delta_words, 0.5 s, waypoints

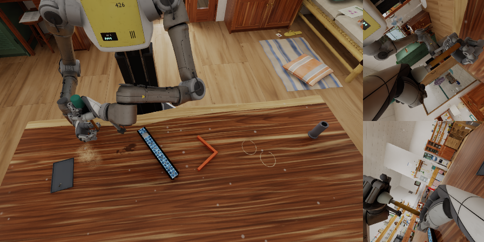R -384 702 432, 96 -25 -11, -11 2 -99, 0, tips 19 44 122, 20 55 123, 7 48 72, -11 45 63. L -440 559 400, -90 4 -44, 44 -4 -90, 0, tips 22 -64 115, 22 -41 73, 6 -40 72, -10 -37 66. Base. Camera 869, -2 83 56, 100 2 0

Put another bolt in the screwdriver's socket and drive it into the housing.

R down 13 tipaway 0t498504499i500498499m500500500r500500500 L right 0 tipaway 0t501493495i500494490m500490491r499492493 B500500500
